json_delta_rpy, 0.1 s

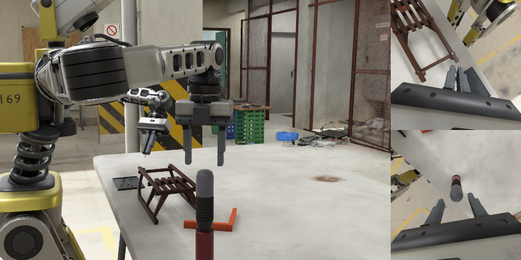R 312 -345 249, 0 0 -100, 87 -50 0, 56. L 323 271 141, -42 -45 -79, -74 68 1, 6. Base. Camera 22 -1134 447, 32 93 -16, 95 -32 0

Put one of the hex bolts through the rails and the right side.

{"left": {"position": {"x": 4.0, "y": -17.1, "z": 3.0}, "rotation": {"roll": 2.3, "pitch": -1.7, "yaw": 2.2}, "grip": 0.04}}
